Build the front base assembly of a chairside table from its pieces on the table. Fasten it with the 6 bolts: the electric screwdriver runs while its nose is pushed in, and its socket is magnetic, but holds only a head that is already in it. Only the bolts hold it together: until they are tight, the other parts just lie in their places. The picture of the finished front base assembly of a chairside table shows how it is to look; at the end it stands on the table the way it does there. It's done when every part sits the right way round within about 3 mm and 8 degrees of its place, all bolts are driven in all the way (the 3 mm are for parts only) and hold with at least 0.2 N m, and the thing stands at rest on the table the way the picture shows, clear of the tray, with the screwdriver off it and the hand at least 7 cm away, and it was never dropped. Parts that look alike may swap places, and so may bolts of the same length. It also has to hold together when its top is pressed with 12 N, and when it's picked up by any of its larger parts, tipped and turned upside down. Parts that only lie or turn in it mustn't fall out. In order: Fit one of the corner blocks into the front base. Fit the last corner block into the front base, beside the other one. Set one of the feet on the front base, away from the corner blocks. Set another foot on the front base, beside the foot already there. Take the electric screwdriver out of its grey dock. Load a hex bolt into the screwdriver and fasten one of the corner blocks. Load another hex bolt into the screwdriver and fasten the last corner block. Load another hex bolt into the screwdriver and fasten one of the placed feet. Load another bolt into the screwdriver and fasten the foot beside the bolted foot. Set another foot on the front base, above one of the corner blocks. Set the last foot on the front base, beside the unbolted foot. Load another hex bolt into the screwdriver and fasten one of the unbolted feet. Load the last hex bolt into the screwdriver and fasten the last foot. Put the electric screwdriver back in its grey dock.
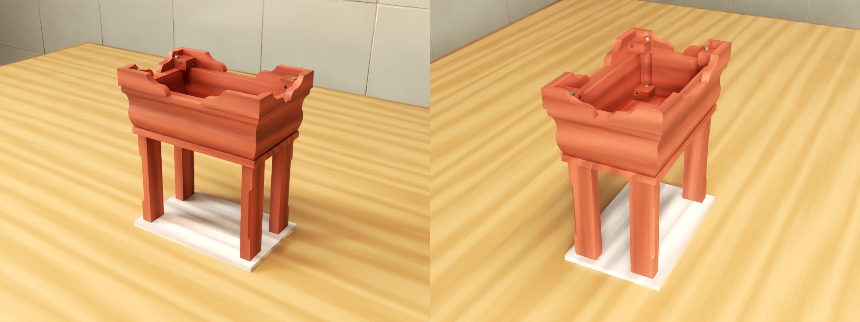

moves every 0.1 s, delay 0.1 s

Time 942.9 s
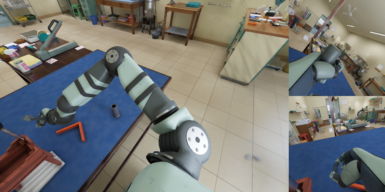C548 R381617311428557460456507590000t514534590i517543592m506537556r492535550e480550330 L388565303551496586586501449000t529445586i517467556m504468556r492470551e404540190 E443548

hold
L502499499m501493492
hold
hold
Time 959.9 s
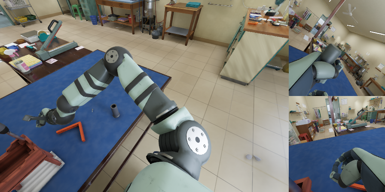C548 R381617311428557460456507590000t514534590i517543592m506537556r492535550e479550330 L388571303551496586586502449000t529445586i517467556m505468556r491470550e402544191 E443548

L492500486508500495500
L492500484509500494500r500491494
L491501482511501494500
L489502481512501493500
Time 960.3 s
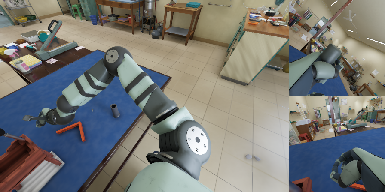C548 R381617311428557460456507590000t514534590i517543592m506537556r492535550e480550330 L385569297550482585586501450000t529445586i517467556m505468556r492470551e400549187 E443548

L488503479512500492500
L488503478512500492500
L489504480512500493500t500499498i501494492
L491504484510500495500
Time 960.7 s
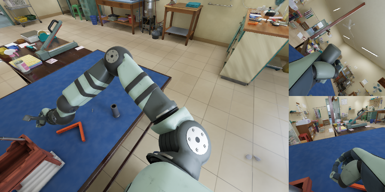C548 R381617311428557460456507590000t514534590i517543592m506537556r492535550e480550330 L380568289547462580586501450000t529445586i517467556m505468556r492470551e397558183 E443548

L495499488506500497500m499493492
L498493493
L501492496
Lt500499500
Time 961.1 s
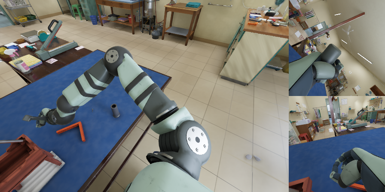C548 R381617311428557460456507590000t514534590i517543592m506537556r492535550e480550330 L376568283544452575587501450000t529445584i517467556m504468556r492470550e396563181 E443548

Lm500493492
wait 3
Lr499491494
Lm501493492
Lt499498500
hold
hold
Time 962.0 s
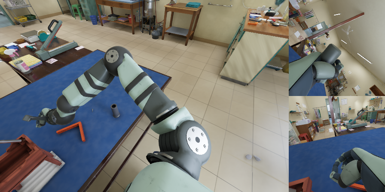C548 R381617311428557460456507590000t514534590i517543592m506537556r492535550e480550330 L377567283545452575586502450000t529445586i517467556m505468556r492470550e396563181 E443548

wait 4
Lt499498498
hold
Lm499493493
Li501494493
Lr498491494
hold
hold
hold
Li501494492
Lm501493492r500491494
hold
hold
hold
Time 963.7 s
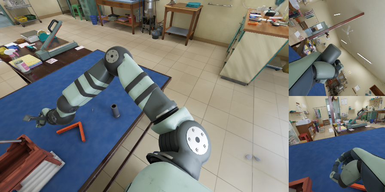C548 R381617311428557460456507590000t514534590i517543592m506537556r492535550e480550330 L377567283545452575586502450000t529445585i517467556m505468556r492470551e396563181 E443548

hold
hold
Lt500499499
hold
hold
hold
hold
Li500494492m499494491
hold
hold
hold
hold
Li501494492
hold
Lm501493492
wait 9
Lm500493492
hold
hold
hold
Li501494492
hold
Lt499499500
Lm499493492
hold
hold
hold
Lm500493492
hold
hold
Lt499498499
Lm501493492
Li501495491
Lt500498498
Lr500491494 E513500
E540500
E574500
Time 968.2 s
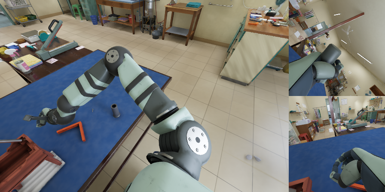C548 R382617313427557461457507590000t514534590i517543592m506537556r492535550e481550330 L377567284545452575586502449000t529445585i517467556m505468556r492470550e396563182 E444548

Li501494492 E604500
E623500
E627500
Lt499499499 E615500
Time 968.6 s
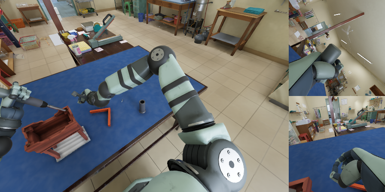C548 R422617351418557492495507600000t514534590i517543592m506537556r492535550e520550330 L407567327571452552560502420000t529445585i517467556m505468556r492470550e385563225 E466548

Lm499493492r499491494 E587500
E552500
hold
hold
